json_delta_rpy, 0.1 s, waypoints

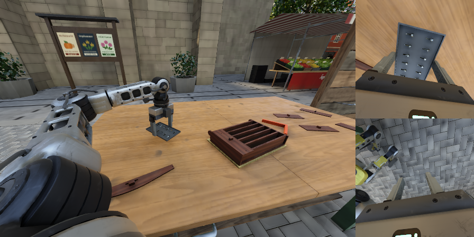R 332 -297 1032, 0 0 -100, 87 -50 0, 56. L 385 485 837, 0 1 -100, 99 13 0, 96. Base. Head 48 26. Camera 102 68 1136, 61 66 -44, 74 -68 0

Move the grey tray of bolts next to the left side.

{"right": {"position": {"x": -0.4, "y": -0.6, "z": -0.1}, "rotation": {"roll": 0.1, "pitch": 0.0, "yaw": 0.0}}, "left": {"position": {"x": 12.4, "y": -70.7, "z": -2.4}, "rotation": {"roll": -0.3, "pitch": 0.3, "yaw": -10.3}, "grip": 0.78}, "base": {"forward": -0.6, "left": 0.1, "turn_left": 0.0}}
